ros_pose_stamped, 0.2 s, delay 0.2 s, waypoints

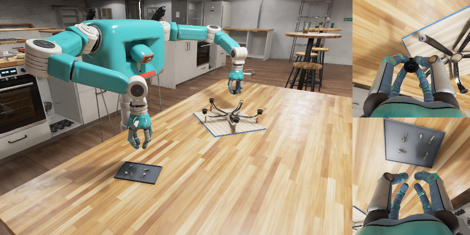R 426 -371 87, 0 0 -100, -97 24 0, 22, tips 0 -18 123, 17 0 123, 0 18 123, -18 0 123. L 512 334 116, -1 0 -100, 95 -32 -1, 18, tips 0 16 122, 15 0 122, 0 -16 122, -16 0 122. Base. Camera 930 -890 512, -51 76 -41, 83 56 0
right_pose: {position: {x: 0.4261, y: -0.3714, z: 0.0869}, orientation: {x: 0.618, y: -0.786, z: 0.002, w: 0.000}}
right_gripper: {position: 0.0222}
right_thumb: {thumb_x: 0.0000, thumb_y: -0.0177, thumb_z: 0.1231}
right_index: {index_x: 0.0175, index_y: 0.0000, index_z: 0.1232}
right_middle: {middle_x: 0.0000, middle_y: 0.0179, middle_z: 0.1231}
right_ring: {ring_x: -0.0175, ring_y: 0.0000, ring_z: 0.1234}
left_pose: {position: {x: 0.5118, y: 0.3340, z: 0.1164}, orientation: {x: -0.814, y: -0.581, z: 0.003, w: 0.003}}
left_gripper: {position: 0.0181}
left_thumb: {thumb_x: 0.0000, thumb_y: 0.0156, thumb_z: 0.1220}
left_index: {index_x: 0.0152, index_y: 0.0000, index_z: 0.1220}
left_middle: {middle_x: 0.0000, middle_y: -0.0159, middle_z: 0.1225}
left_ring: {ring_x: -0.0159, ring_y: 0.0000, ring_z: 0.1225}
base: {forward: 0.0000, left: 0.0000, turn_left: 0.000}

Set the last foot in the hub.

right_pose: {position: {x: 0.4256, y: -0.3713, z: 0.0869}, orientation: {x: 0.619, y: -0.785, z: 0.002, w: -0.001}}
right_gripper: {position: 0.0218}
right_thumb: {thumb_x: 0.0000, thumb_y: -0.0173, thumb_z: 0.1234}
right_index: {index_x: 0.0174, index_y: 0.0000, index_z: 0.1232}
right_middle: {middle_x: 0.0000, middle_y: 0.0181, middle_z: 0.1231}
right_ring: {ring_x: -0.0174, ring_y: 0.0000, ring_z: 0.1234}
left_pose: {position: {x: 0.5376, y: 0.3240, z: 0.1092}, orientation: {x: -0.812, y: -0.583, z: 0.003, w: 0.000}}
left_gripper: {position: 0.0036}
left_thumb: {thumb_x: 0.0000, thumb_y: 0.0068, thumb_z: 0.1176}
left_index: {index_x: 0.0016, index_y: 0.0000, index_z: 0.1151}
left_middle: {middle_x: 0.0010, middle_y: -0.0010, middle_z: 0.1143}
left_ring: {ring_x: -0.0008, ring_y: 0.0000, ring_z: 0.1150}
base: {forward: 0.0004, left: 0.0000, turn_left: 0.000}
